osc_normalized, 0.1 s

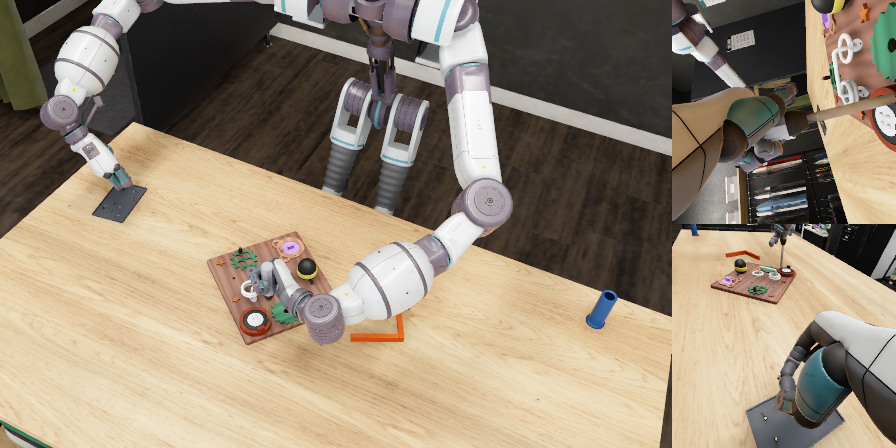R 521 -513 846, -36 22 -91, 58 81 -3, 0, tips 24 50 133, 28 66 135, 9 55 84. L 746 -11 926, 31 -90 -30, 92 36 -15, 0, tips 81 -119 97, 31 -42 82, 7 -45 73. Base. Camera 1550 543 2149, -64 -26 -72, -43 90 5

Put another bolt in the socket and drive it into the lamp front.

[-0.006, 0.072, 0.056, 0.065, 0.079, -0.040, 1.00, 0.000, 0.000, 0.000, 0.000, 0.000, 0.000, 0.000, 0.000, 0.000, 0.000, -0.001, -0.003, 0.000, 0.000, 0.000, 1.00, 0.000, 0.000, 0.000, 0.000, 0.000, 0.000, 0.000, 0.000, 0.000, 0.000, 0.000, 0.000]
